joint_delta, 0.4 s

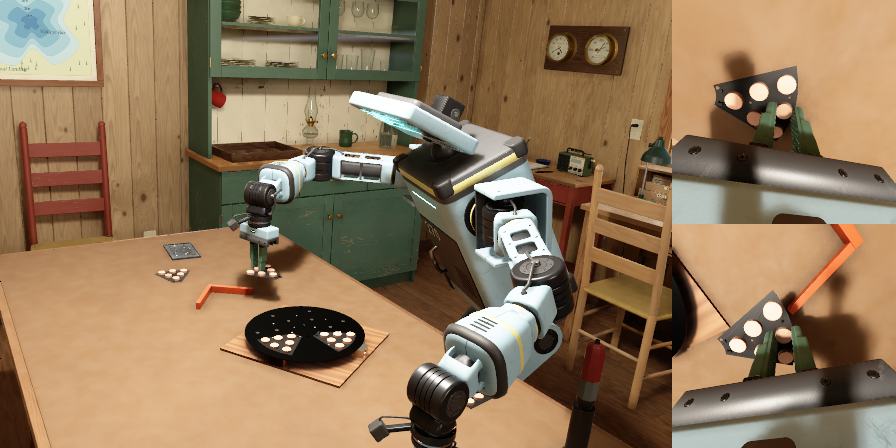R joints 122 29 -100 82 -87 81 14, 588 -164 93, 1 1 -100, 62 -79 0, 20. L joints 111 78 -104 55 -78 71 -57, 415 724 16, 0 0 -100, -53 -85 0, 20. Torso joints 371. Base. Camera 773 1462 719, -23 -93 -29, -97 22 6

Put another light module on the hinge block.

R500500500500500500500480 L529516514527472534517480
